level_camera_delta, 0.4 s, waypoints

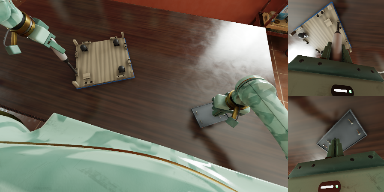R 321 531 173, -1 100 0, -97 0 24, 3. L -355 377 400, 14 95 27, -89 1 45, 30. Base. Camera 1322, 0 90 44, 100 0 0

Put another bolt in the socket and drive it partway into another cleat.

R500500500500500500503 L499502501500500500470
